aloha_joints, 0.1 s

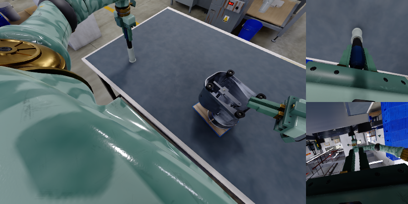R joints 45 39 -42 94 144 -76 129, 469 -80 1010, -9 97 -24, -100 -10 1, 12. L joints 74 65 -67 59 114 -105 -154, 490 584 932, -1 1 -100, 1 -100 -1, 28. Torso joints 337. Base. Head 43 62. Camera 114 44 1353, 34 31 -89, 68 -74 0
[1.287, 1.136, -1.177, 1.026, 1.984, -1.827, -2.689, 0.25, 0.792, 0.689, -0.739, 1.637, 2.515, -1.332, 2.256, 0.11, 0.337, 0.000, 0.000, 0.000, 0.743, 1.087]

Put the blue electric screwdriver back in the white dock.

[1.280, 1.131, -1.175, 1.017, 1.979, -1.816, -2.700, 0.16, 0.792, 0.689, -0.739, 1.636, 2.515, -1.332, 2.255, 0.11, 0.337, 0.000, 0.000, 0.000, 0.740, 1.087]
